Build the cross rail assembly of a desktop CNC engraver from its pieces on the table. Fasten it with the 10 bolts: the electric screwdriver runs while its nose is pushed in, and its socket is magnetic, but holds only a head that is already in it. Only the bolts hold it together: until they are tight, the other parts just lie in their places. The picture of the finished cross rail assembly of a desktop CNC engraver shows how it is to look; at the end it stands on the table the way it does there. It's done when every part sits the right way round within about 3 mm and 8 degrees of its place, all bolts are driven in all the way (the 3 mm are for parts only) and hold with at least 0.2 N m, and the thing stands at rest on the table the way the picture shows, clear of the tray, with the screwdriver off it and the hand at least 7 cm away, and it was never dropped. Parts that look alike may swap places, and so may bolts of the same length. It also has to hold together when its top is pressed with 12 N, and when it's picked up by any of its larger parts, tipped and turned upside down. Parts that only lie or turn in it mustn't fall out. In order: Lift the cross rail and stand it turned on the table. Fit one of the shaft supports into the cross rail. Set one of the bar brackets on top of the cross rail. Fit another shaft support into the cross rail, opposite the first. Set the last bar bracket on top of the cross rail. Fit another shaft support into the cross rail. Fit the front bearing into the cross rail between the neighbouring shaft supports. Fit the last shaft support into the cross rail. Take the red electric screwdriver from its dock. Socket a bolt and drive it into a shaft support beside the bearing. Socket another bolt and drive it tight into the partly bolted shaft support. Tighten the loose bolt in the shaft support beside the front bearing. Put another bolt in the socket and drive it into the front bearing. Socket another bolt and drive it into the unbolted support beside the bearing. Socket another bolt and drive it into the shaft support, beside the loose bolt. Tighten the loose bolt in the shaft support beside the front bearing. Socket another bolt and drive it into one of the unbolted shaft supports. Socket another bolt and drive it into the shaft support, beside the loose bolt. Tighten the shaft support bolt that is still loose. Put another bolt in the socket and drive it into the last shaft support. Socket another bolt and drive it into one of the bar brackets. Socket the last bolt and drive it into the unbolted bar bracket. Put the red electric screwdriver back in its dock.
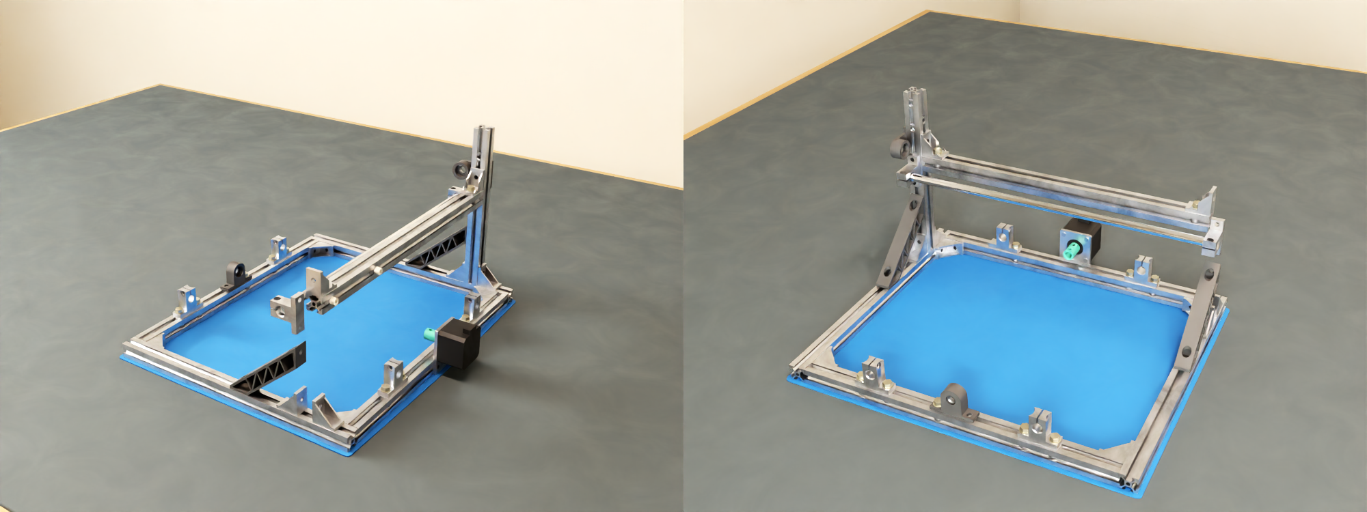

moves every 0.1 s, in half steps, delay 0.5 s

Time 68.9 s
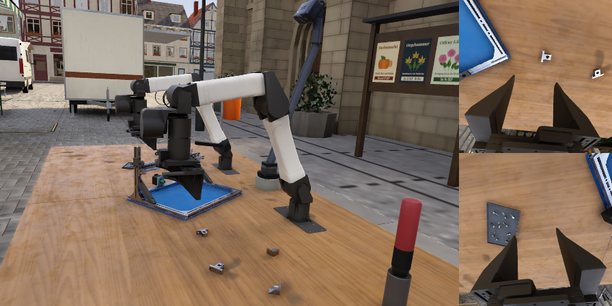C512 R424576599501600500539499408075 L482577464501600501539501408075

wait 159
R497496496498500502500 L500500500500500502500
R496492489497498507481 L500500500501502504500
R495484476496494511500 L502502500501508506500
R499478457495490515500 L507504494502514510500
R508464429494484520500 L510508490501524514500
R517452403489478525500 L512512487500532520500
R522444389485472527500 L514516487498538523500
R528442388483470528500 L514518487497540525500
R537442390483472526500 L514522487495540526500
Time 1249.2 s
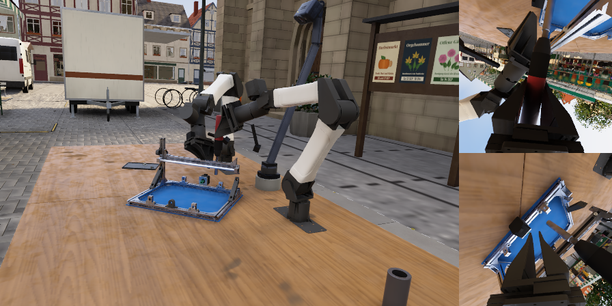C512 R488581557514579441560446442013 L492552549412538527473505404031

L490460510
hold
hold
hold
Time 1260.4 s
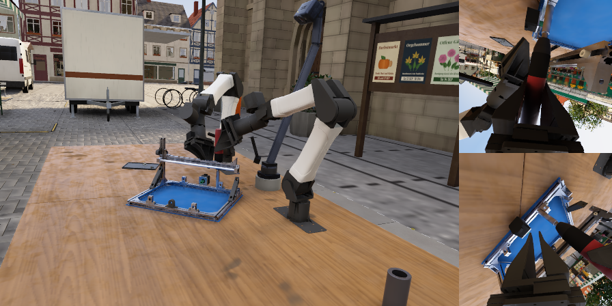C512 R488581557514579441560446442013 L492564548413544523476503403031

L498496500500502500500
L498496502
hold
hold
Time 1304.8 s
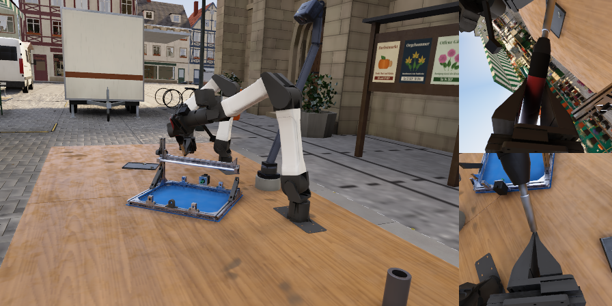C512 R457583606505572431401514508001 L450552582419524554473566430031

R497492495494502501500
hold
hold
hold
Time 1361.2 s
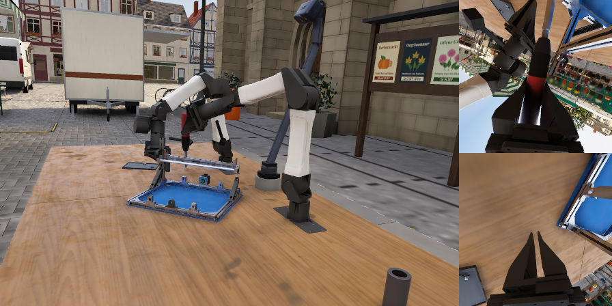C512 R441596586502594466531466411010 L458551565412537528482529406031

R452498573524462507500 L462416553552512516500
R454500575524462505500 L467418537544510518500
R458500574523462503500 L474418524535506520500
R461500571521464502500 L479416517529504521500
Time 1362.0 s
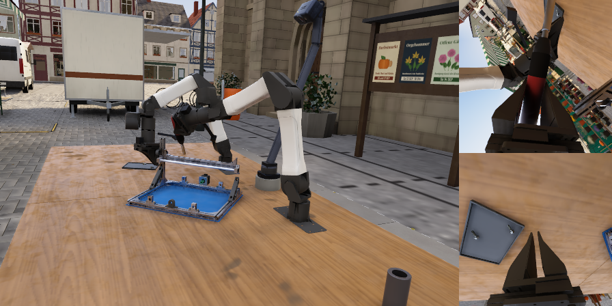C512 R425596610497600491569495428010 L450551581418524552474566429031

hold
hold
hold
hold
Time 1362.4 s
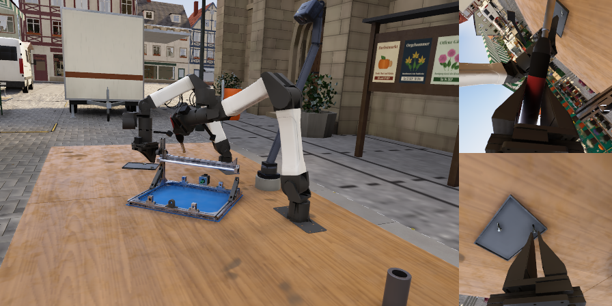C512 R420596618497600499580502439010 L449551581418523553474567431031

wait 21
R501506504502502498500
R502514502 L489420508518500521500
R504524501502506498500
R505534505502510498500 L489420506
R507538507503512495500
R509536506
R507530505
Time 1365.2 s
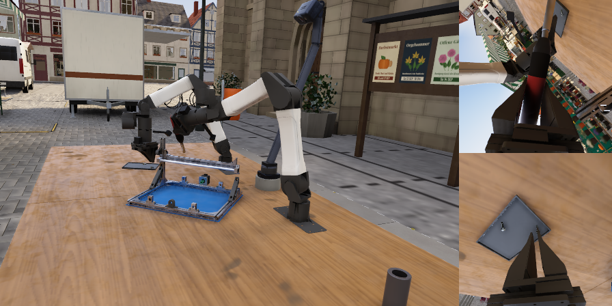C512 R420596619497600499580502441010 L449551581418523553474567431031

R505522505
hold
R505514505502502498500
hold
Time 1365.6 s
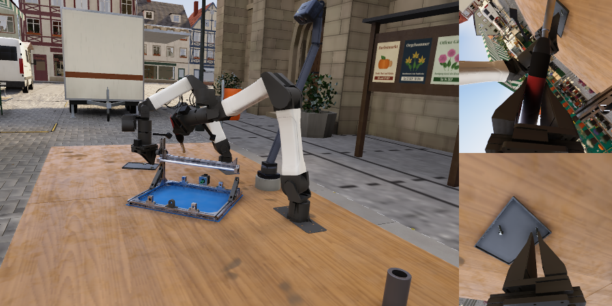C512 R420600619497600499578501437010 L449551581418523553474567431031

R505512505502502498490
R503510505
hold
hold
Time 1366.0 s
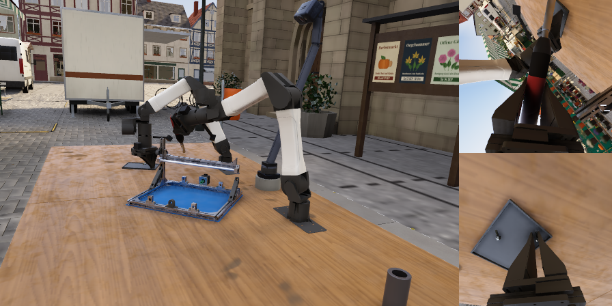C512 R420602619497600499577502437010 L449551581418523553474567431031

hold
hold
hold
hold
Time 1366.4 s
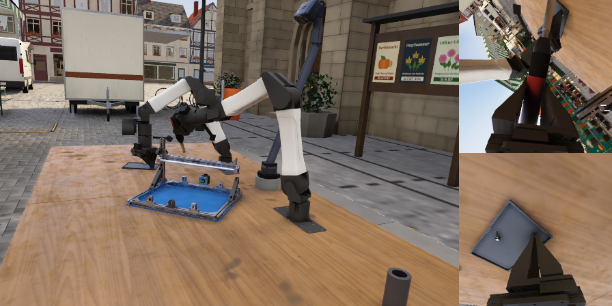C512 R420602619497600499577502436002 L449551581418523553474567431031

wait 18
R503508505
R500502502500500500500
R498494498
R496484499500500502500
R494476501
R493466504499500504500
R493462504499498504500
R491464508499494504500
R490470512499490504500
R490482522501484504500
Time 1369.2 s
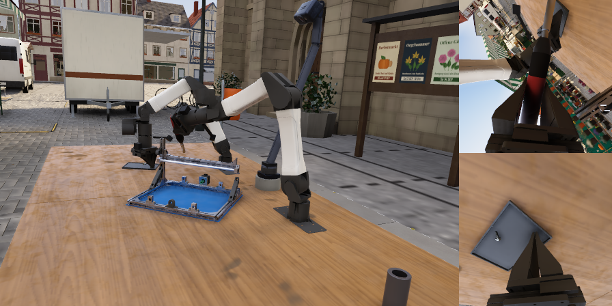C512 R421601619498600499577501437002 L449551581418523553474567431031

R492492532503476504500
R494498540502468502500
R497502546502464502500
R499506543502464502500
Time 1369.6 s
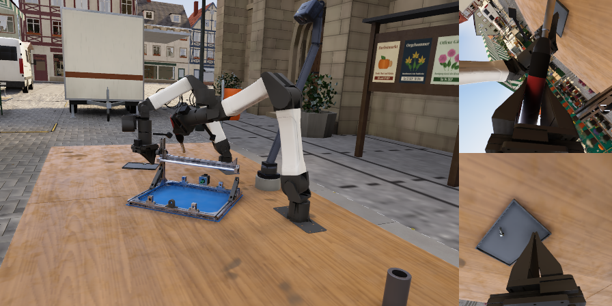C512 R420598620498600499579501438002 L449551581418523553474567431031

R499510537502470502500
R499516527502478500500
R502518518502488498500
R500514512
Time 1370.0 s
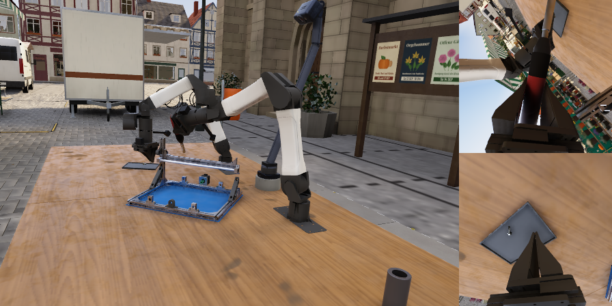C512 R419597626497600500588502453002 L449551581418523553474567431031

R502512508
hold
hold
hold
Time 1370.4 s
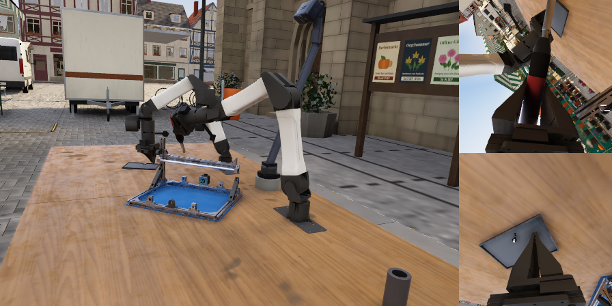C512 R419600630498600500594502466002 L449551581418523553474567431031

hold
hold
hold
hold
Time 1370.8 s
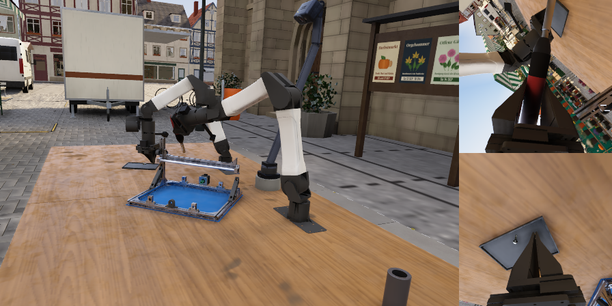C512 R418600631497600500594502467002 L449551581418523553474567431031

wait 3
R502510502
R504510499
R504514499
R502518502500498498500
R500520502
hold
R502514500
hold
R502508500500500498500
R500502500500500500515
R500500500500500500512
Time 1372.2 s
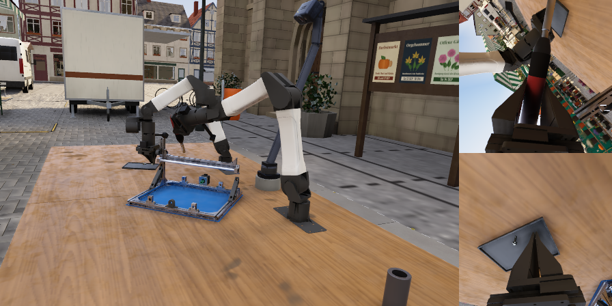C512 R418602631497600500594502467002 L449551581418523553474567431031

hold
hold
hold
hold
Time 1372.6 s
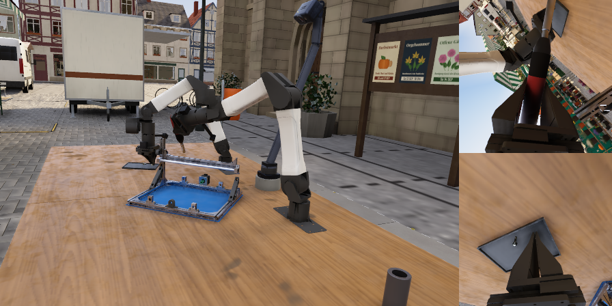C512 R418602631497600500594503467012 L449551581418523553474567431031

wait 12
R500500500
R500496498
R499490496
R498480498498500502500
R496470501
R496462499499502504500
R496460499499504504503
R496464501499510504500
R500474502498516502496
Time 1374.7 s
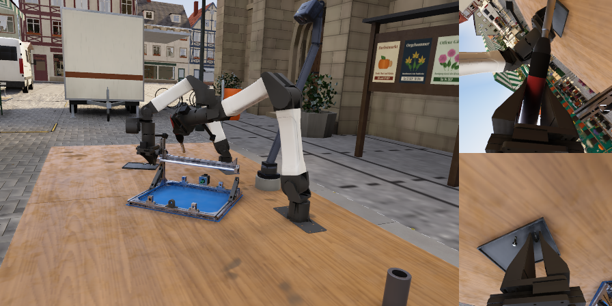C512 R419602631498600500594502467014 L449551581418523553474567431031

R509486504498522500500
R515492505498530500500
R515492505498536502500
R517494505498542502500
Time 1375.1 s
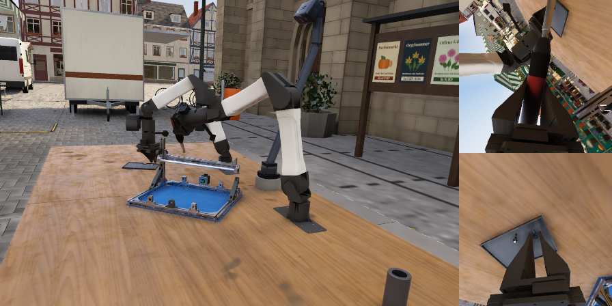C512 R419597631498600500594502466017 L449551581418523553474567431031

R517496503498544500500
R515498501498546500500
R512498500498546502500
R514498499498546502500
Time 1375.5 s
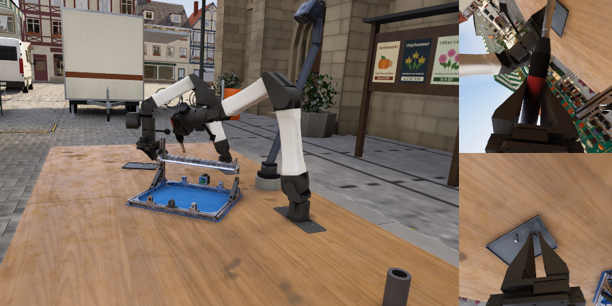C512 R420596631498600500589502454013 L449551581418523553474567431031

R514496499498546500500
R512496500498546500500
R510496498498546502500
R510496498498546502500
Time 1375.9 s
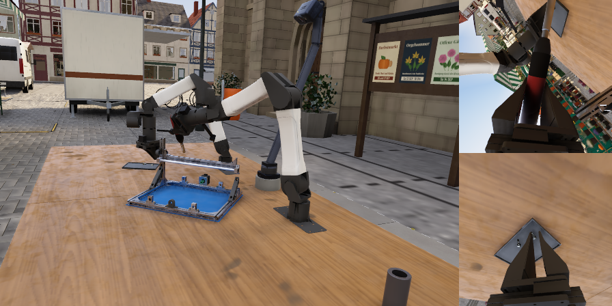C512 R422596632497600500574502433013 L449551581418523553474567431031

R512496498498546502500
R512496498498546502500
R509496496498546502500
R507496494498546502500
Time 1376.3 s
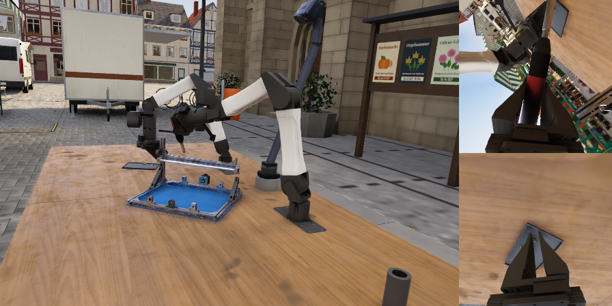C512 R424596631497600500554501416013 L449551581418523553474567431031

R505496493496548501500
R503498493496546501500
R503498493496546503500
R503498493498546502500
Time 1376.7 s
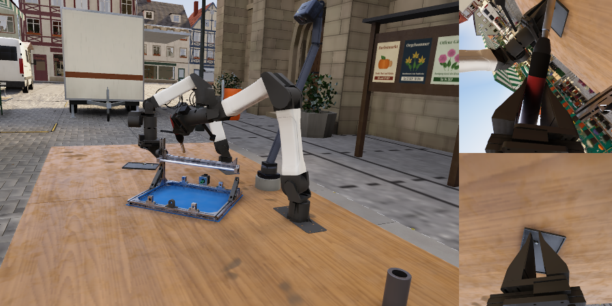C512 R426596631497600500533501406013 L449551581418523553474567431031

R503498493498546502500
R499496496498546502500
R499494496498548502500
R497494496498548502500
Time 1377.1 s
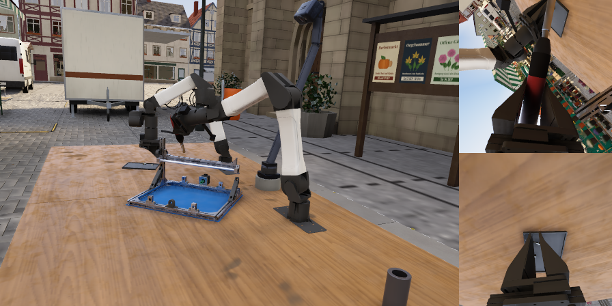C512 R427596629497600499503499400013 L449551581418523553474567431031

R497496496498546500500
R497498496498546500500
R497498496498546500500
R497496496498546502500
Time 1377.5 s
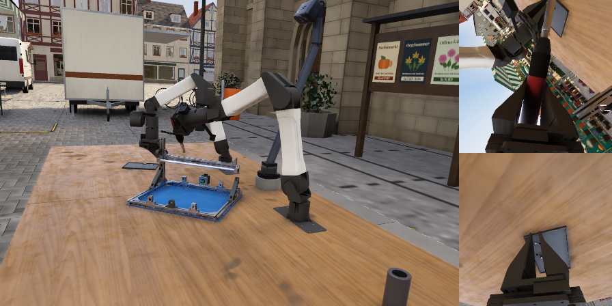C512 R427596628497600499477499403013 L449551581418523553474567431031

R493496497498546502500
R492496500498546502500
R492496500498546502500
R490496502498546502500
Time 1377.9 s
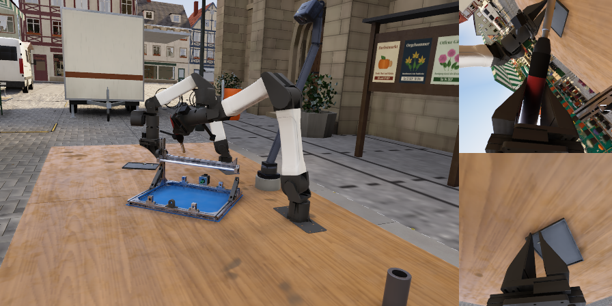C512 R426596627497600499452498412013 L449551581418523553474567431031

R488496502498546502500
R488496502498546502500
R488498502498546502500
R489498504498546502500
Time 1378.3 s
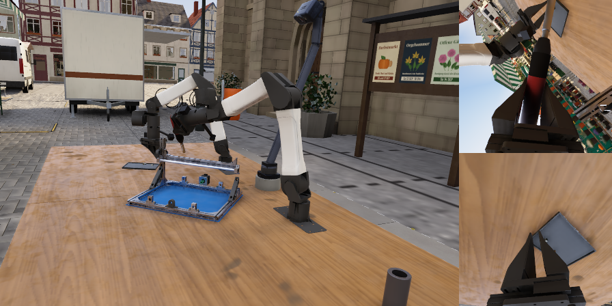C512 R425596627497600499430497428013 L449551581418523553474567431031

R487496507498548502500
R487494507498548502500
R487494507498546502500
R487496509498546502500
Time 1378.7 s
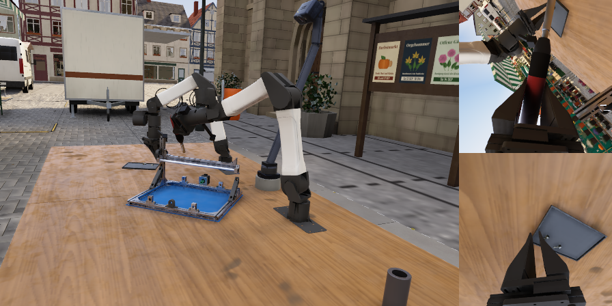C512 R424595627497600500414497449013 L449551581418523553474567431031

R488496511498546502500
R486496513498546502500
R486496513498546502500
R486496513498546502500
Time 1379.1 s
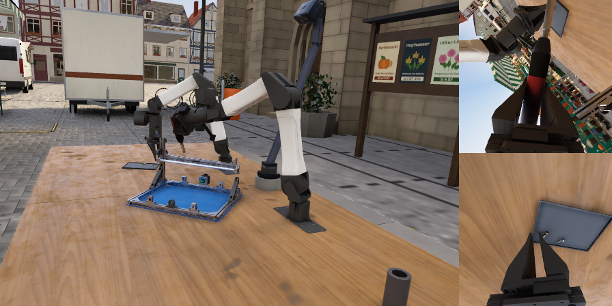C512 R422595627497600500403497474013 L449551581418523553474567431031

R486494513498546502500
R486494513498542502500
R490496512498534502500
R494498509498524502500
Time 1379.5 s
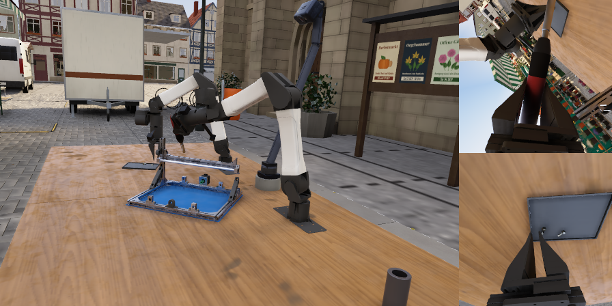C512 R420595629497600500400497501013 L449551581418523553474567431031

R497498507498516502500
R496496503
R498496502500504502500
hold
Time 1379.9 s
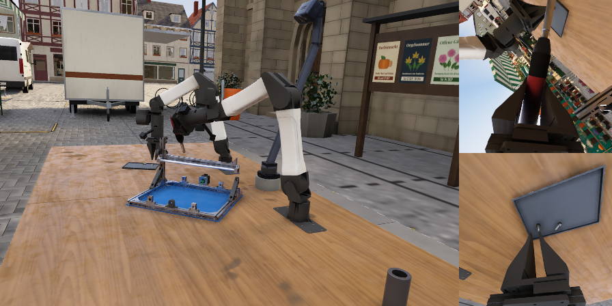C512 R417595631496600500403497526013 L449551581418523553474567431031

hold
hold
hold
hold
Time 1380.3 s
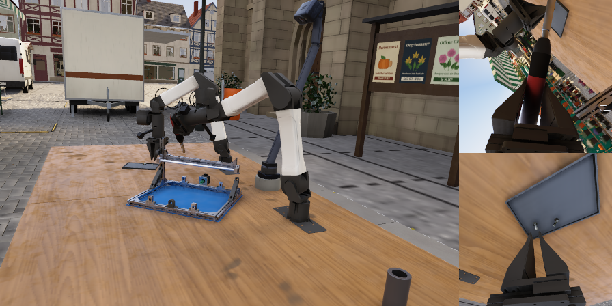C512 R417595632497600500406497533013 L449551581418523553474567431031

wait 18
R500500500
R502510500500500498500
R505522503
R503534504502502498500
R505542505
R503540505
R503532504
R502522502
R502516502
hold
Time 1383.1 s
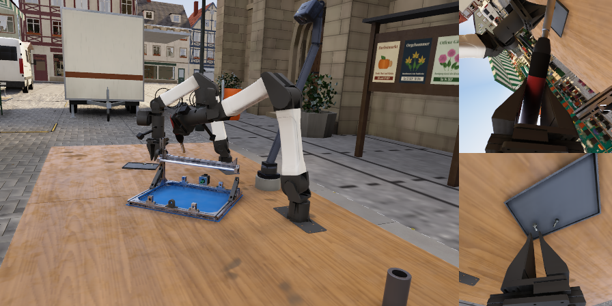C512 R417598632496600500406497534013 L449551581418523553474567431031

hold
hold
R504512501502502498487
hold
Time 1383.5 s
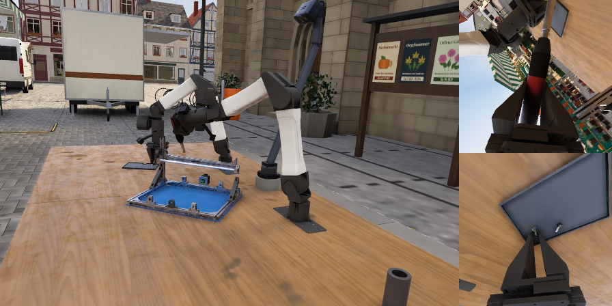C512 R417601632497600500406497534013 L449551581418523553474567431031

hold
R505510503
hold
hold
hold
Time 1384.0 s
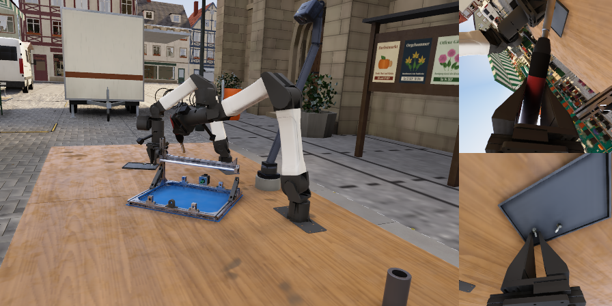C512 R417602632496600500406496534003 L449551581418523553474567431031

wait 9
R502506502500500498500
R500498500500500500500
R498490498
R496480501500500502500
R496470501
R496460499499498504500
R504462499496498503500
R517472494492496500500
R531486490487494495500
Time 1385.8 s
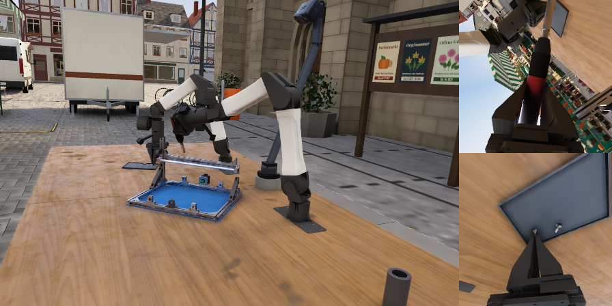C512 R417601632497600500406497534002 L449551581418523553474567431031

R540498486482492491500
R557504480475488489500
R571504476469486488500
R578500472461486490500
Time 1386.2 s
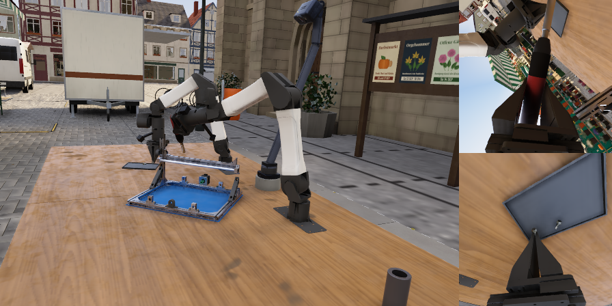C512 R418597631498600499406498533002 L449551581418523553474567431031

R580496470457486490500
R579494468456488493500
R574492465456490495500
R572486463454492497500
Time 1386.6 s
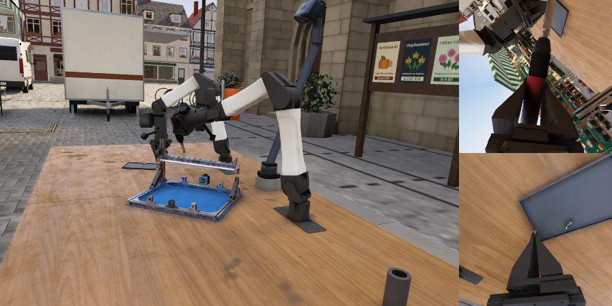C512 R425597629503599488404506528002 L449551581418523553474567431031

R568476462453494501500
R562470463454498503500
R556466464455500507500
R548464466455504509500
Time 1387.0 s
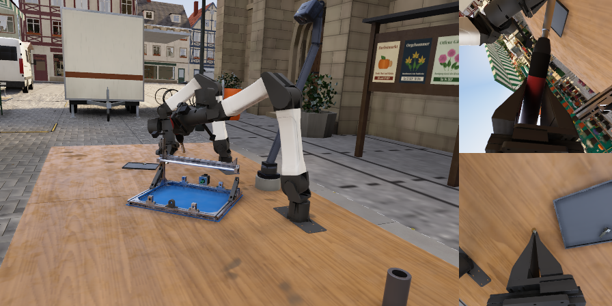C512 R438598624511593465403518517002 L449551581418523553474567431031

R542464467455506511500
R532462469462508512500
R523460471468508513500
R515462473477506509500
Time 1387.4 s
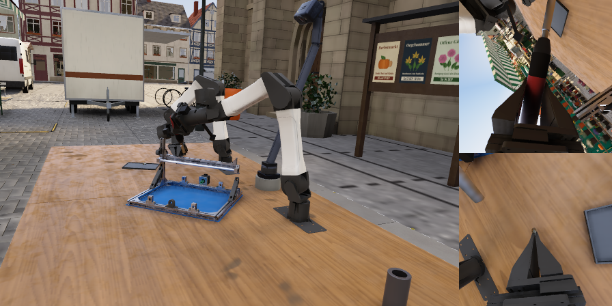C512 R449594618513581443403521508002 L449551581418523553474567431031

R509468474
R506476478492502500500
hold
hold
